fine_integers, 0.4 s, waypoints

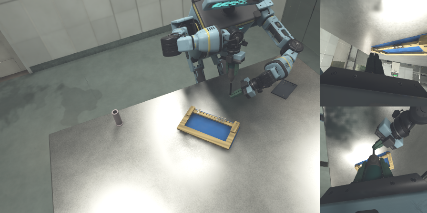R 445 -142 260, 16 -5 -99, 85 51 11, 36. L 475 -139 99, -30 -76 -58, 93 -36 0, 2. Base. Camera 1320 -745 1197, -65 14 -75, 33 93 -12
44462,-14231,26028,14721,25855,471,3606,47498,-13905,9863,19899,13617,-10240,179,0,0,0

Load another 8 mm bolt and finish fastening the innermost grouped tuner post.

45792,-14701,26146,16006,26030,286,3,47497,-13904,9962,19888,13604,-10246,35,-9,-23,0
